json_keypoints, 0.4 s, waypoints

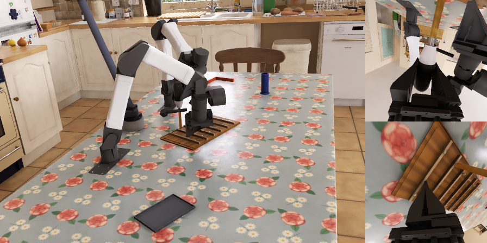R 292 -94 791, -17 33 -93, -43 82 37, 0. L 236 -29 919, -26 -95 -16, 97 -26 0, 36. Camera 767 -1321 1389, -34 86 -38, 94 34 -7
{"right": {"points": [312.8, -133.8, 902.9, 296.6, -102.6, 787.7, 288.0, -86.1, 795.1]}, "left": {"points": [266.8, 85.5, 939.0, 263.1, -36.1, 919.2, 208.9, -21.5, 919.3]}}

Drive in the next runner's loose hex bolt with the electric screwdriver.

{"right": {"points": [313.1, -133.1, 903.2, 296.5, -102.6, 787.9, 288.0, -86.0, 795.2]}, "left": {"points": [267.4, 85.8, 937.1, 257.7, -34.4, 917.4, 213.2, -21.9, 917.3]}}
